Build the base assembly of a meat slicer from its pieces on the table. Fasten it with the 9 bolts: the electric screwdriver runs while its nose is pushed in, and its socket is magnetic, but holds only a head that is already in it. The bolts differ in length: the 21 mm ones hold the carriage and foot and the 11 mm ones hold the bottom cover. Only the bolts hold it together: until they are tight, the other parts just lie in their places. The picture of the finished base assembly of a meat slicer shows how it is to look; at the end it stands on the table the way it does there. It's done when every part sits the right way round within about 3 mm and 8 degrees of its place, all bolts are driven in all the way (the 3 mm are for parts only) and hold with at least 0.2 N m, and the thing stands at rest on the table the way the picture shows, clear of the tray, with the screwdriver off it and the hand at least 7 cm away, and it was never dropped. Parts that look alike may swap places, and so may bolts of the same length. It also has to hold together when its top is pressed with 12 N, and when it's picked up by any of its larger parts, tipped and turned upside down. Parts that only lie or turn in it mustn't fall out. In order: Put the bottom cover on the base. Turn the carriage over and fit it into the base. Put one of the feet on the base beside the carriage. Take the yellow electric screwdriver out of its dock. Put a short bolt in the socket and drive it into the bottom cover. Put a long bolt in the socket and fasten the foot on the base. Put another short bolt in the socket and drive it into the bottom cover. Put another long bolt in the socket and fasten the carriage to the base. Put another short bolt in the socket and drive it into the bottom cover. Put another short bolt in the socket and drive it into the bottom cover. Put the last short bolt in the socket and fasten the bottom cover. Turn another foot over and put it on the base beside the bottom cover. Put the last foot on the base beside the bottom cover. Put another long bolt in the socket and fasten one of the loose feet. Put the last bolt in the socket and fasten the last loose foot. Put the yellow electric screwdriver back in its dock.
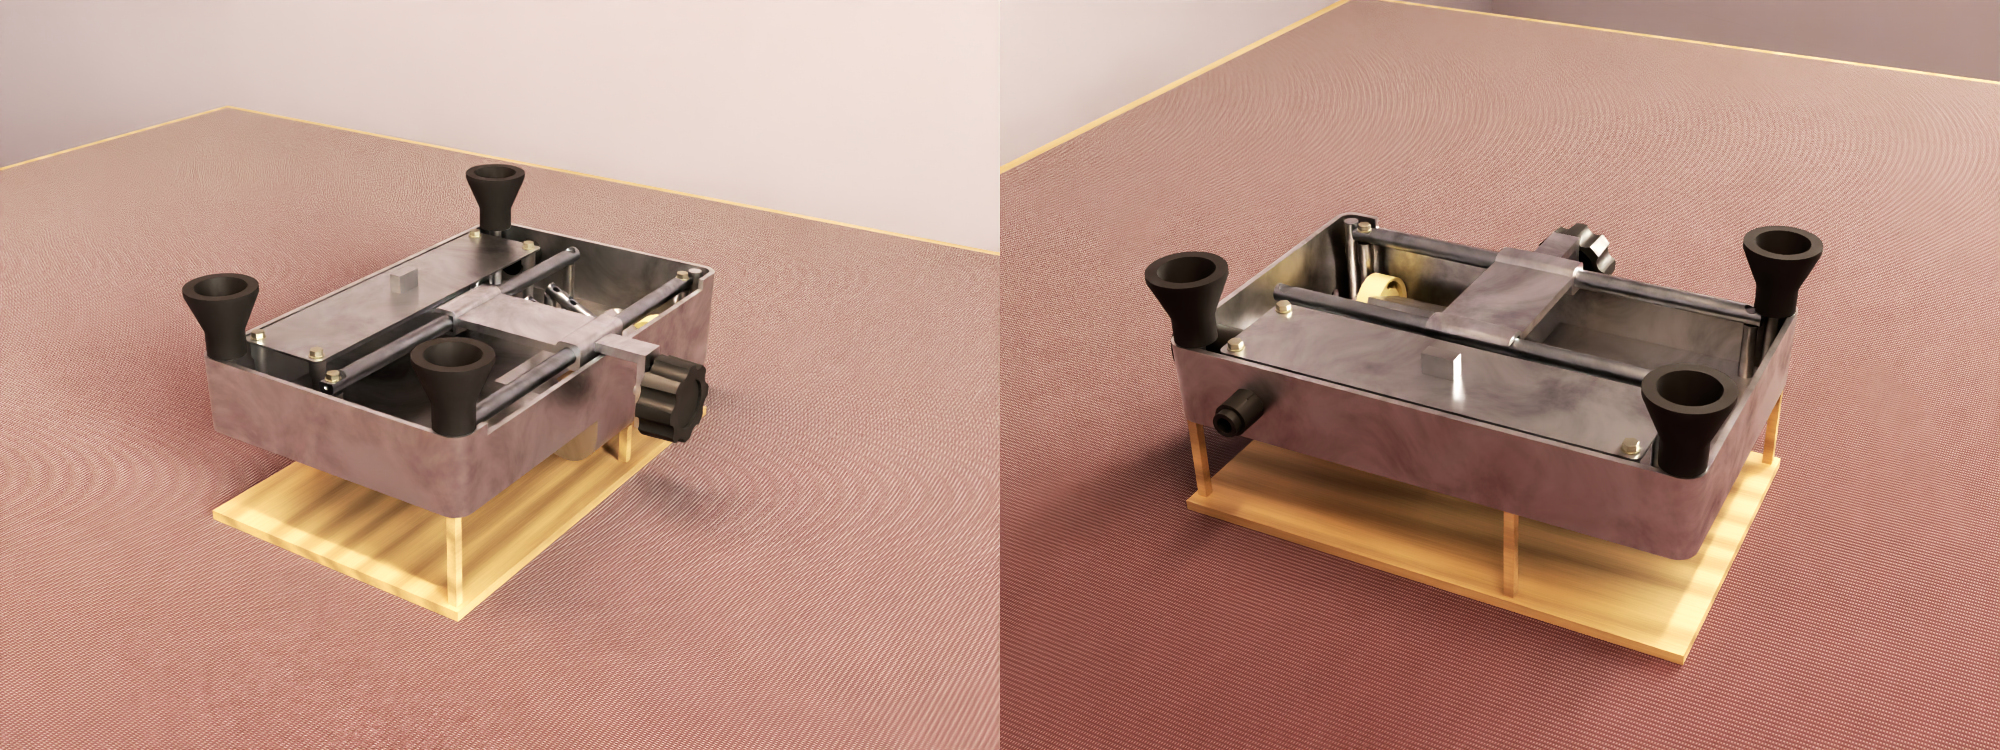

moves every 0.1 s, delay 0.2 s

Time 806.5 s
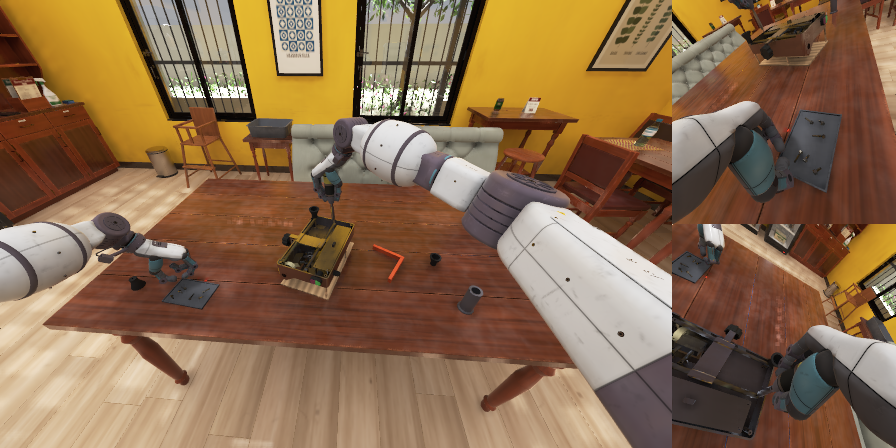C538 R494607426518598501414516549022t521531652i533574654m509573654e576555326 L364657370501599483417492446002t524458633i527425636m509446593e343565264 E500538

R503498499501500502500
R502498498501500502500e508499498
R502498498501500502500
R503497498501500502500
R503499498501500502500
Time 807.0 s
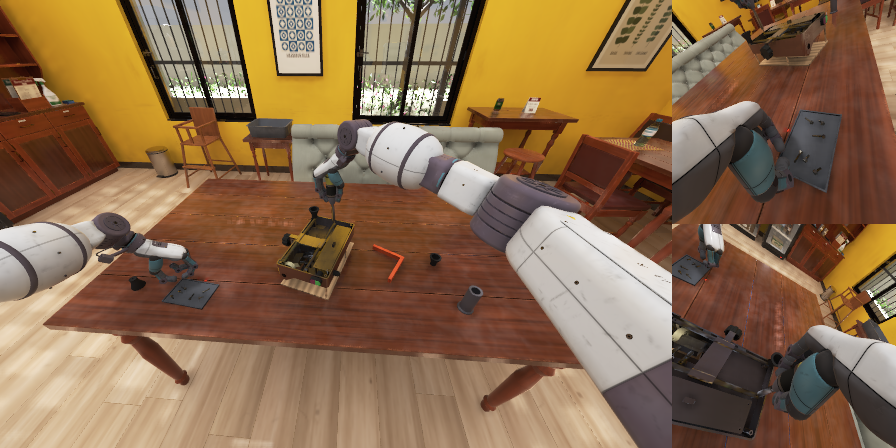C538 R496607426515599502414512550022t521531652i533574654m509573654e579556325 L364657370501599483417492446002t524458633i527425636m509446593e343565264 E500538

R502498499501500502500
R502498499501500502500t502521495
R502498498501500502500
R502499498501500502500
R502499499
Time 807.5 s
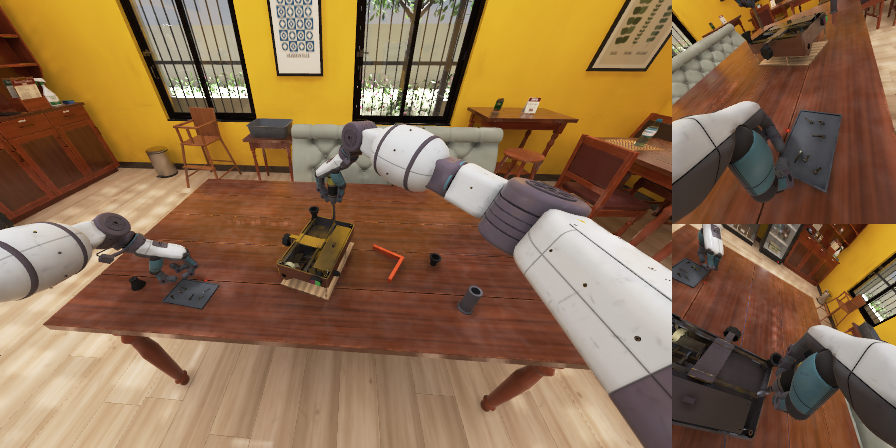C538 R497607425512599505414508550023t521531652i533574654m509573654e584557324 L364657370501599483417492446002t524458633i527425636m509446593e343565264 E500538

R502500499500500501500t502521494
R501501499
hold
hold
hold
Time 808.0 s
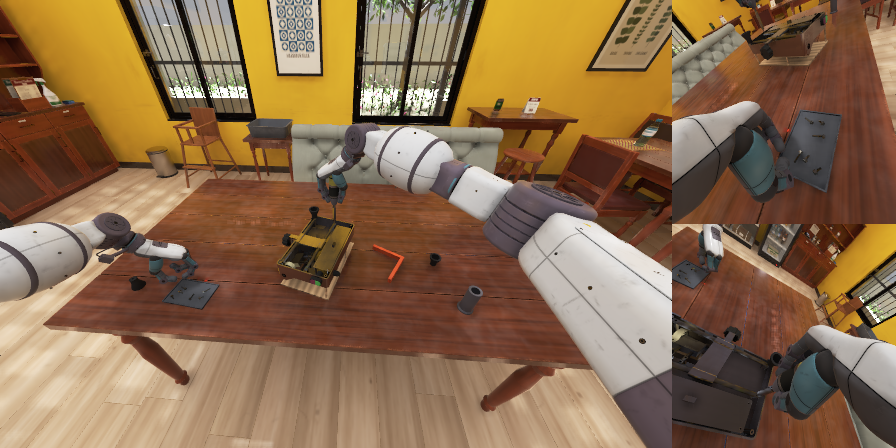C538 R497607425510599505413506550022t521531652i533574654m509573654e585558323 L364657370501599483417492446002t524458633i527425636m509446593e343565264 E500538

hold
hold
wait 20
Rm499495498
hold
hold
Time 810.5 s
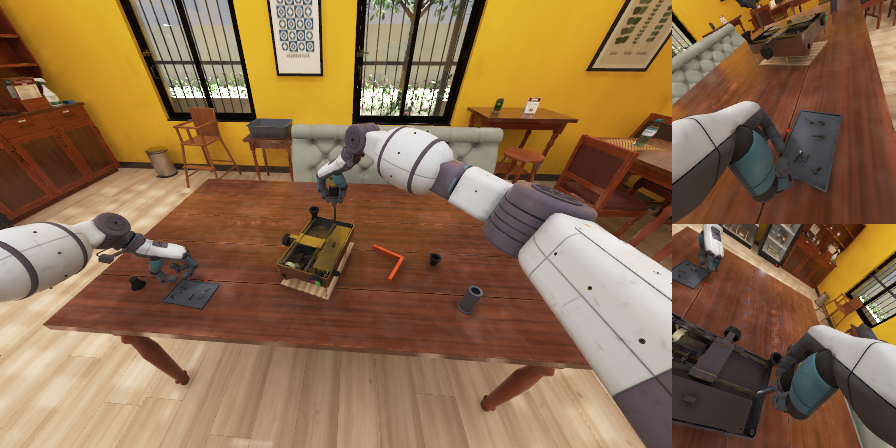C538 R497607425510599505413506550022t521531652i533574654m509573654e585558323 L364657370501599483417492446002t524458633i527425636m509446593e343565264 E500538

hold
hold
hold
hold
hold
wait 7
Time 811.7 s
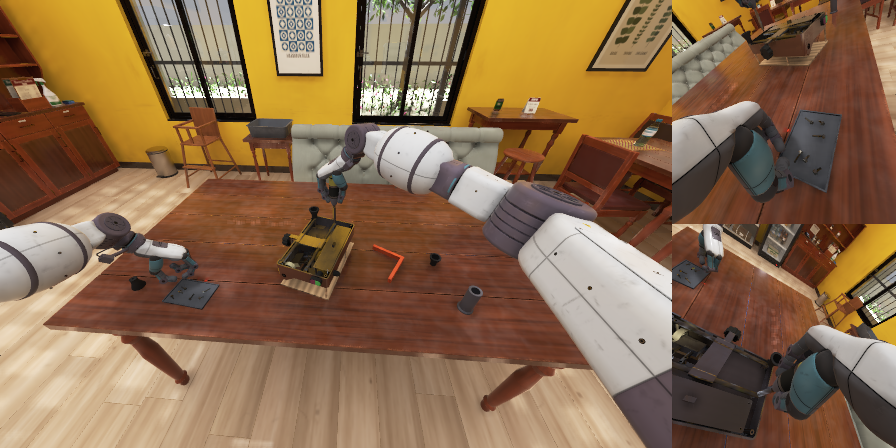C538 R497607425510599505413506550022t521531652i533574654m508573654e585558323 L364657370501599483417492446002t524458633i527425636m509446593e343565264 E500538

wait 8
R500499500
R500500500
R501500500500500501500
R501500500
hold
